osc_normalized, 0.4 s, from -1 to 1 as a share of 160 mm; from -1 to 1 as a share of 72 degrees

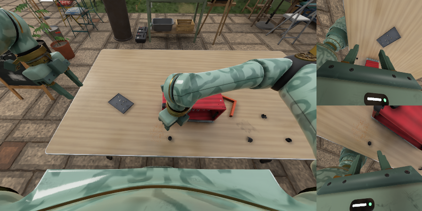R 315 -57 181, 0 0 -100, 62 -78 0, 46. L 417 328 273, -9 -22 -97, 100 -6 -8, 60. Base. Head 0 57. Camera 142 0 585, 54 0 -84, 0 -100 0

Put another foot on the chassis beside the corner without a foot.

[0.008, 0.009, -0.458, 0.000, 0.003, -0.002, 0.16, 0.000, 0.000, 0.000, 0.000, 0.000, 0.000, -0.08, 0.000, 0.000, 0.000, 0.000, 0.000]
